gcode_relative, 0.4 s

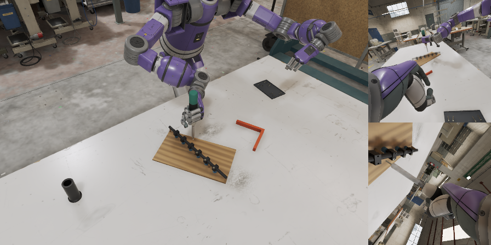R 579 -456 964, 14 -99 -6, 99 14 -1, 0, tips 35 64 103, 20 37 69, 6 36 68, -10 33 62. L 532 167 955, -34 -19 -92, -25 96 -10, 1, tips 18 -35 107, 18 -59 108, 6 -44 74, -10 -40 66. Base. Camera 1149 -800 1596, -61 39 -69, 53 85 1

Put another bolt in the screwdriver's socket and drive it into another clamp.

T1 G91 G1 X1.2 Y-10.4 Z-9.6 A-2.0 B0.5 C-0.6 S0.0
T2 G91 G1 X-18.5 Y9.5 Z-26.3 A-0.1 B-4.7 C-15.3 S1.8
